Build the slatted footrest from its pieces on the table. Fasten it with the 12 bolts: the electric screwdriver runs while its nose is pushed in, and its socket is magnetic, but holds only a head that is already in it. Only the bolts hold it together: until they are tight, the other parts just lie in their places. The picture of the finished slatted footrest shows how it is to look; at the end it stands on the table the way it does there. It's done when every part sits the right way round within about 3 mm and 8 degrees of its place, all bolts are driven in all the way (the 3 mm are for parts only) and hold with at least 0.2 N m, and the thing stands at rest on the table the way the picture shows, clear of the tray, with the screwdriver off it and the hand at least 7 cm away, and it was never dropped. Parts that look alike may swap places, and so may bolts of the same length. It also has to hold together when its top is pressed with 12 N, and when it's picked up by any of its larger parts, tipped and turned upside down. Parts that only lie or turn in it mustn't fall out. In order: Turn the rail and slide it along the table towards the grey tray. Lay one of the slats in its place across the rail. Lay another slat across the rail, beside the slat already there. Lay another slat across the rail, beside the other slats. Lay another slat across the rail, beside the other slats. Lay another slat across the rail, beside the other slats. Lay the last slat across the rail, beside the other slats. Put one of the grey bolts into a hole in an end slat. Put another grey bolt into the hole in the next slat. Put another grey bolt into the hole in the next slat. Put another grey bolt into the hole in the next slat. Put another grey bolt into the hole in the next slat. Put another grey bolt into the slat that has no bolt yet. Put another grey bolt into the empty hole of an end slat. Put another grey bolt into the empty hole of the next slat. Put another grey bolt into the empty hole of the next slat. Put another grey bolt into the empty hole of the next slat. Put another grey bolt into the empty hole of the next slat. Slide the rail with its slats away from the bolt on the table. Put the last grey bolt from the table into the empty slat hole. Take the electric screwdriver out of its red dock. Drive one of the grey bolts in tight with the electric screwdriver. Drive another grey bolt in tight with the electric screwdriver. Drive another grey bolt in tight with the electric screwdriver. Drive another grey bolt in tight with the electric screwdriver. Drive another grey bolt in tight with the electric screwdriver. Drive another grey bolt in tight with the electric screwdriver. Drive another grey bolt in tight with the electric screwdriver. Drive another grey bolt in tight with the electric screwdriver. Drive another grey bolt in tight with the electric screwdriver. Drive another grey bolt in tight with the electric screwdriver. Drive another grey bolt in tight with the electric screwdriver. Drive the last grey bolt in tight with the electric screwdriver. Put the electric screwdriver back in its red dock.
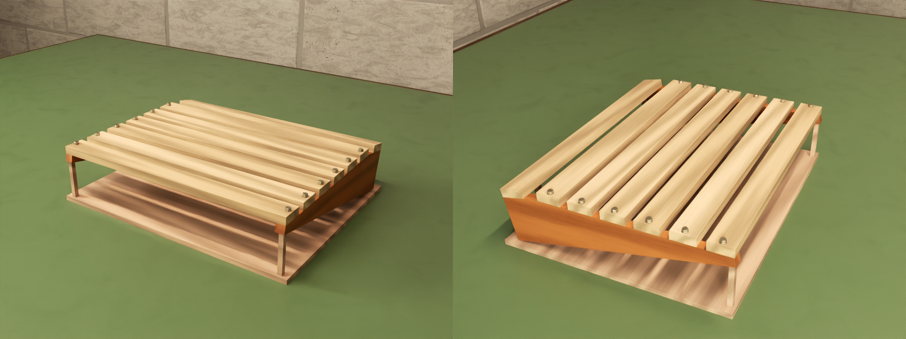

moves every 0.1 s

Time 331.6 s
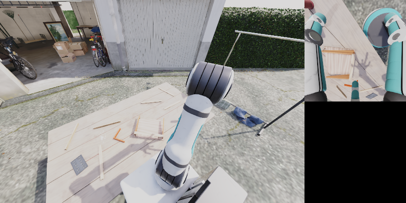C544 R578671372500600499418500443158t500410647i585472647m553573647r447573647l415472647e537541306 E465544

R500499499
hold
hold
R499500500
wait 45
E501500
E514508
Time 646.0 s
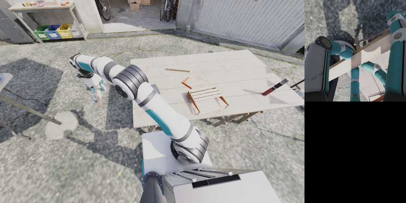C558 R401653367501600500595499532025t500478632i589471645m512515632r488515632l400468640e482569308 E492558

hold
hold
Rm501494498
hold
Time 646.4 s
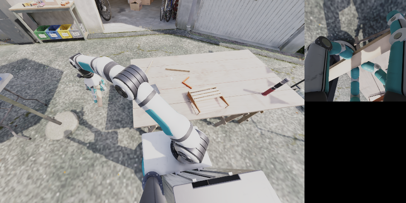C558 R400653367501600500595500532025t500478632i589471645m512515632r488515632l400468640e481569308 E492558

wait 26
Rm500494497
hold
hold
hold
hold
hold
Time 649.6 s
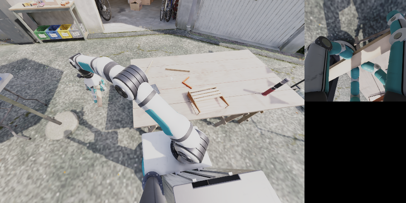C558 R400653367501600500595499532025t500478632i589471645m512516632r488515632l400468640e481569308 E492558

R506499499500501500500
R513499499500502500500
R524500500500504500500
R534502500500506500500
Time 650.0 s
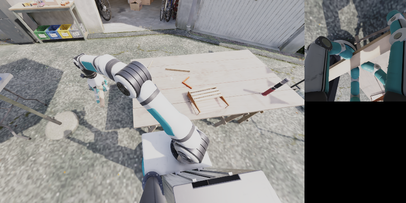C558 R407654367501600500596499528025t500478632i589471645m512516632r488515632l400468640e484565308 E492558

R544503501500508500500r499494497
R550503501500509500500
R554503502500509500500
R554504503500509500500
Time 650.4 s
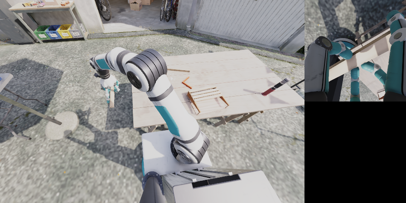C558 R428656368500600500599500516025t500478632i589471645m512516632r488515632l400468640e495553305 E492558

R554505502501510500500
R554506501501510500500
R555506500500509500500
R555506500500509499500
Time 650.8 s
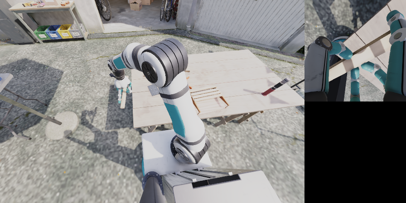C558 R447658369500600500600500503025t500478632i589471645m512516632r488515632l400468640e507544302 E492558

R554505500501510499500t500509493
R553505499501510500500
R553505499501510500500
R553505500501509500500
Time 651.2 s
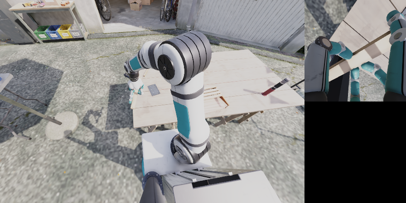C558 R472662369500600502599501487025t500478632i589471645m512516632r488515632l400468640e517539299 E492558

R554505501501509500500
R555505501501510500500t500509494
R555504501502510500500
R555503501502509500500
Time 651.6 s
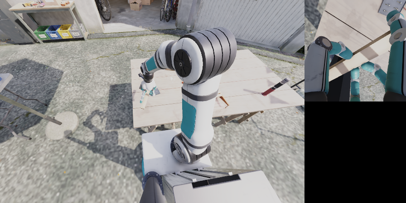C558 R492664369499600503597502474025t500478632i589471645m512516632r488515632l400468640e526535296 E492558

R555504501502509500500
R554505501503510501500
R554505502503510501500
R555504502503509500500r500494498
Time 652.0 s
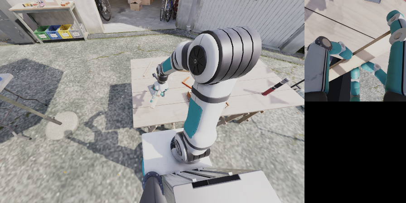C558 R518666370498600508591505460025t500478632i589471645m512516632r488515632l400468640e534533293 E492558

R555504502503509500500
R555505501503509501500
R554505501504510502500
R554506501504510502500
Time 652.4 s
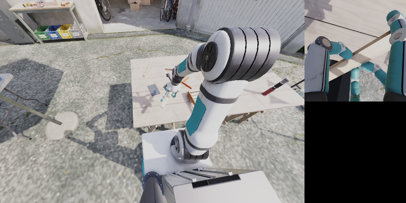C558 R540669371496599513584510447025t500478632i589471645m512516632r488515632l400468640e540533292 E492558

R554506500505510501500
R555507499505509501500
R555506499505509502500
R555505500505509503500r500493497
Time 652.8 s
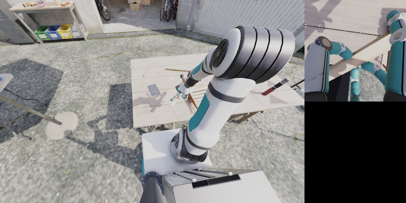C558 R560672371495598519577516439025t500478632i589471645m512516632r488515632l400468640e547534293 E492558

R556505501506510503500
R556505501506510503500
R555505500506509503500
R553504500507509503500
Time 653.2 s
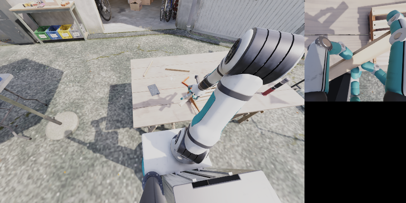C558 R584674372493596528567525430025t500478632i589471645m512516632r488515632l400468640e557536296 E492558

R553505500507509504500
R553506500508509504500
R553506500508509505500
R552506501509509505500
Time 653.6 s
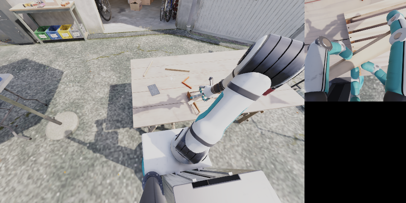C558 R609677372491591541553540425025t500478632i589471645m512515632r488515632l400468640e569541298 E492558

R552505500509509505500
R553505499509509506500
R554505498510508507500
R554506498511508507500
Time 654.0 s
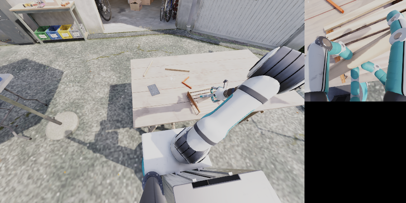C558 R631679373488583555540555426025t500478632i589471645m512515632r488515632l400468640e584548299 E492558

R554506499511508507500
R554506501512508508500
R553506502512507509500
R552507501513507509500
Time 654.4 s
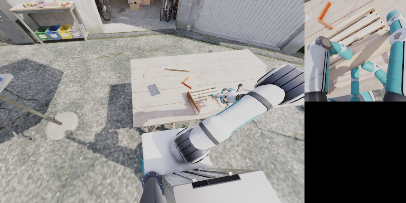C558 R654682374485570569524571433025t500478632i589471645m512515632r488515632l400468640e600561297 E492558

R546507501512507508500
R540506500511506507500
R529502500508504505500
R520501499505503503500
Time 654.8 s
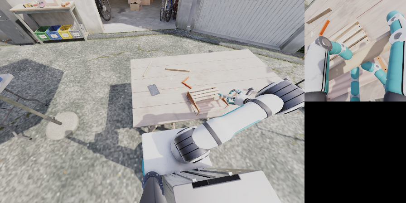C558 R670684374484559579512581442025t500478632i589471645m512515632r488515632l400468640e611576295 E492558

R510499500503502501500
hold
hold
Rr501493496
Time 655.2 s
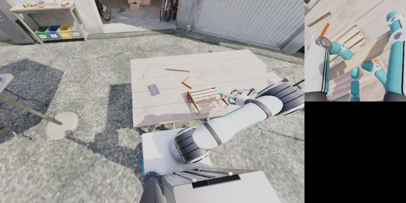C558 R672684374485557580511582444025t500478632i589471645m512515632r488515632l400468640e613578295 E492558

hold
hold
hold
hold
hold
hold
hold
hold
hold
Rr501494497
hold
hold
hold
hold
hold
Rm499494497
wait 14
R498499499
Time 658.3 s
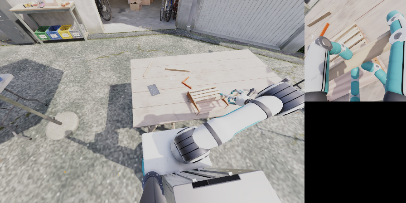C558 R672684374485557580511582444024t500478632i589471645m512515632r489515632l400468640e613578295 E492558

R490502500
R481505502501499500500
R470509504502499501500
R462513505502499501500
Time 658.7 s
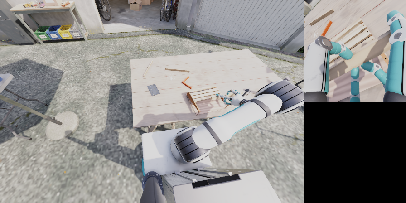C558 R664686375484556581511583445024t500478632i589471645m512515632r489515632l400468640e611576296 E492558

R457516506502499500500
R457517505502498500500
R457518505502498501500
R459518505503499501500
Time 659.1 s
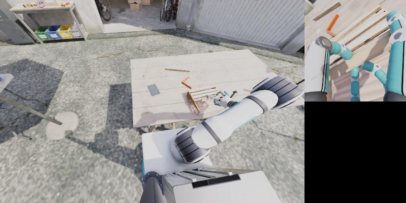C558 R645695378481553583511585448024t500478632i589471645m512515632r489515632l400468640e609575300 E492558

R469519503506499502500
R482519501510499502500
R493516500511499502500
R498512499509500502500
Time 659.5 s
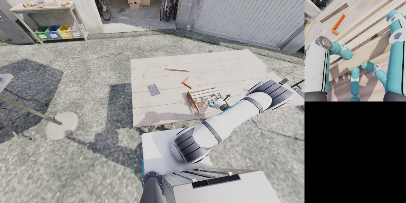C558 R638702379479542589509591460024t500478632i589471645m512515632r489515632l400468640e612583303 E492558

R499509498505500502500
R499507499
R499505499
R499505499t500506496m499495498r500495497
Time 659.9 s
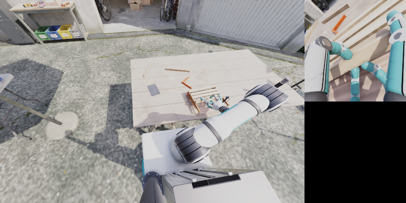C558 R638705379479539590508592462024t500478632i589471645m512515632r489515632l400468640e614588303 E492558

R500504499t500502499m500498499r500498499
R500503499t500499500m501500500r500501500
R500502498m501501500
R500503496
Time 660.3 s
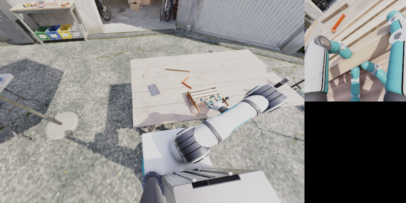C558 R638707379479539590508592462027t500476633i589471645m512516632r489516632l400468640e614589303 E492558

R500502495498500499500r499500500
R500501494496500499500t500500499m501502500r498501500
R500501493493500498500t500498498i503499499m503505500r496505500l498499499
R499501492491500498500t500501498i508498496m502503500r498503500l495498496
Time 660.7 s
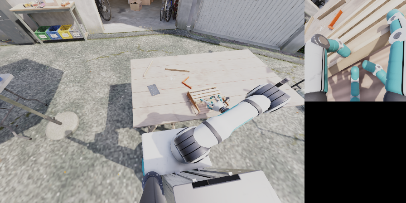C558 R639707376480545587511589456034t500472632i591469644m514519632r486518632l400467640e614587302 E492558

R499498494491500498500t500499498i510498495m503504500r497505500l494498495
R499494498491500498500t500495500i517496489m504505500r496506500l495499496
R498495503490500498500i515497489l490497492
R498497507490500498500t500497501i512497490
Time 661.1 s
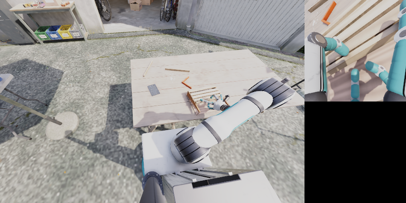C558 R638707376481557580513582444045t500468632i607466634m518524632r482524632l395466636e611580303 E492558

R498501506491500498500t500501501i507498494
R499503503493500498500
R499503498494500498500m500501500l497499497
R501501494495500498500
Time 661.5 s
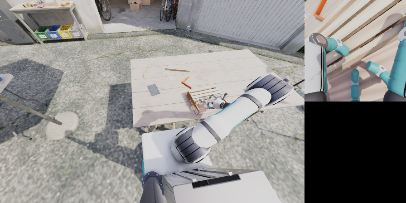C558 R638708377483565574515576436046t500469633i613464629m518525632r482525632l389464631e608578305 E492558

R501499491494500499500
R502498490494500499500l497499497
R501498490493500498500
R501498489493500498500
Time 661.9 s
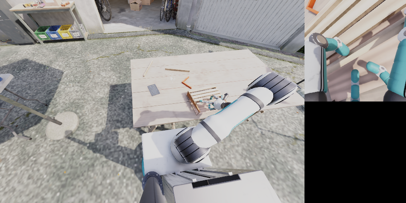C558 R639708373484572567516569429046t500469633i613464629m518525632r482525632l388464630e606575304 E492558

R501498490493500498500
R501498491493500498500
R501496492493500498500
R501496492493500499500
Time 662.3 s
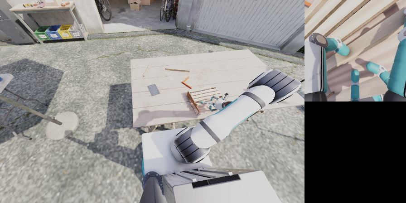C558 R640708369486579560518561423046t500469633i613464629m518525632r482525632l388464630e604571304 E492558

R501495492493500499500
R501493493493500498500
R499489494491500498500
R499486496490500497500
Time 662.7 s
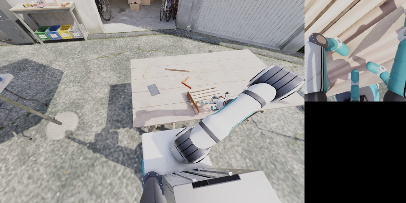C558 R641705366488586550519551416046t500469633i613464629m518525632r482525632l388464630e601567303 E492558

R500485499492500498500
R503485502495500499500
R509482509494500499500
R515477518490500498500
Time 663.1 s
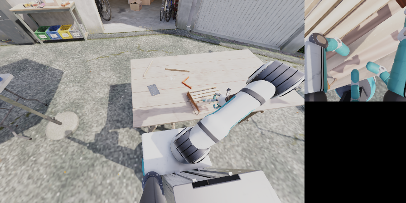C558 R643699367490590542520544412046t500469633i613464629m518525632r482525632l388464630e597563304 E492558

R520476525486500496500
R523478528483500496500
R525479530482500496500
R527479530481500495500
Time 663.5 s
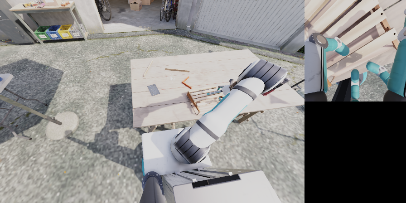C558 R653690378494598520522521405046t500469633i613464629m518525632r482525632l388464630e595567312 E492558

R525480527483500495500
R519484521487501496500
R511489514492500497500
R504494506496500498500
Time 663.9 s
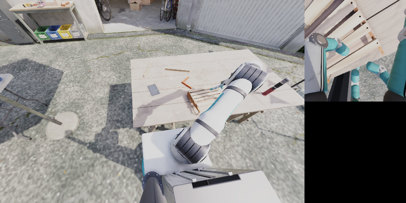C558 R662684387500600500522500402046t500469633i613464629m518525632r482525632l388464630e596579320 E492558

hold
hold
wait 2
R500499499
hold
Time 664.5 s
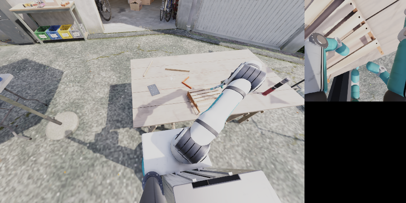C558 R662684387500600499522499402046t500469633i613464629m518525632r482525632l388464630e596579321 E492558

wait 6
R499499498m499499500r501499500l499500499
R500504496500500501500t500499500m500499500r501500500
R502509494500500502500t500502499i498500502m499498499r501498499l500499500
R505519488500499504500t500504497i494502505m498497498r502497498l503501502
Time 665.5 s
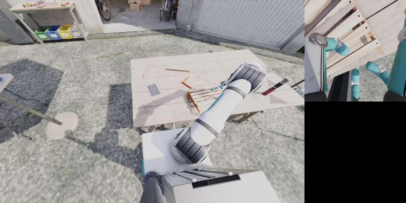C558 R663686386498600499522499402045t500469633i612464630m518524632r482525632l389464631e597581321 E492558

R508527483499499505500t500505497m497496498r503496498l506502505
R508533479499499505500i494502505l506502505
R507532481499500504500t500504499i494502505m497497499r502497499l506502505
R505526486499500503500t500498503i506498495m501502502r498502502l493498494
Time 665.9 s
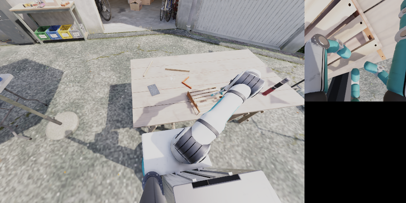C558 R665697379492600498523500403036t500474630i606466635m515521630r485521630l394466635e603590320 E492558

R502519492t500497503
R500511496r498503502l493498493
R499507498500500500500l497499497
hold
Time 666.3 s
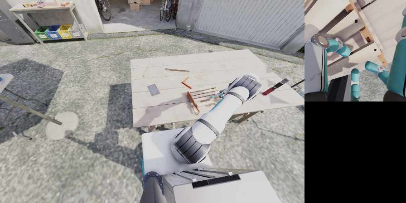C558 R666705376490599497523499403041t500472633i612464630m516523632r483523632l388464630e604594320 E492558

hold
hold
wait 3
R500500499
R500502499t500502500m500499500r500499500
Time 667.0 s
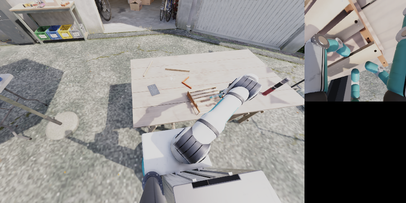C558 R666706377490599497523499403041t500471633i612464630m517523632r483523632l387463629e605594320 E492558

R500502499t500505500m498497500r502497500
Rt500508500m496494500r505494500
Rt500510500m494492500r506492500
Rt500511500m493491500r507491500
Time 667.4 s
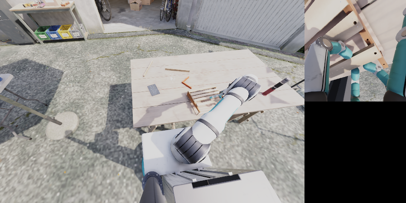C558 R666706377490599497523499403031t500477633i612464630m514519633r486520633l387463629e605595320 E492558

Rt500499499m500500499r500500499l501500501
Rt500501496i499500501m500499497r500499497l503501503
Rt500503494i495501504m500497495r500497495l506502505
Ri494502506l506502505
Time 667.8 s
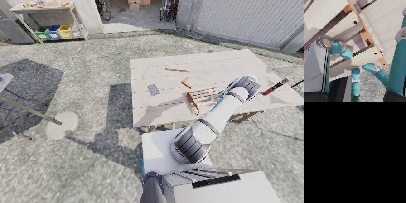C558 R666707377490599497523499403027t500479632i611464631m512518632r488518632l389464631e605595320 E492558

Rt500505497i494502505m499496498r501496498l506502505
Rt500505498i494502505l506502505
Ri494502505l506502505
R499498499501500500500i494502505l506502504
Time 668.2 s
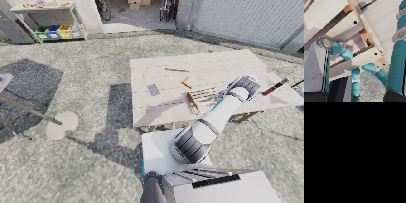C558 R666706377490599497523499403027t500479632i605466636m512518631r488518632l396466637e605595320 E492558

R499498499504500501500i495502504r501495498l506502504
R500497499507500502500i498501502l505502503
R500497500508499502500l506502503
R499497503507499501500
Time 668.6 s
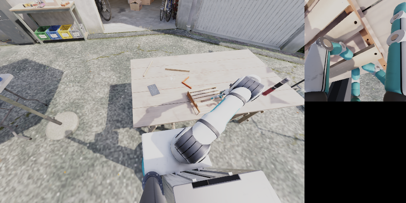C558 R666706377487599505524508403027t500479632i599468641m512518632r488518632l404469642e606593318 E492558

R498498505505499501500l505501503
R497499506m500496499l505501502
R497500506
R498500506m500496498r500495497
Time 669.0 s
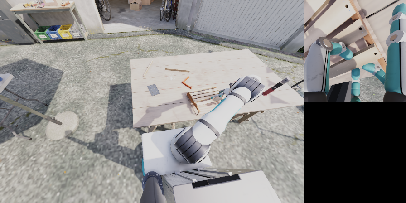C558 R666706380487599509525512404027t500479632i598468641m512517632r488518632l409470644e606593318 E492558

R498499504499501500500
R496498501
R497499500498501499500
R500499500
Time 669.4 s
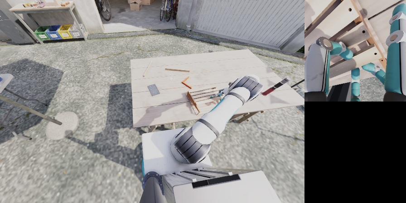C558 R665706381487599507524510403027t500479632i598468641m512517632r488518632l411471645e605594319 E492558

R501499500498500499500
R499498498499500500500
hold
hold
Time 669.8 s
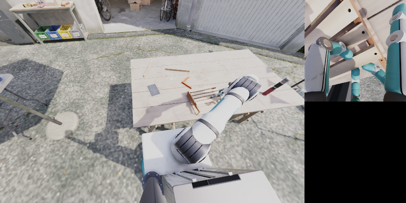C558 R665706381487599505524508403027t500479632i598468641m512517632r488518632l411471645e605595320 E492558

Rr500494498
Rm501496499
hold
hold
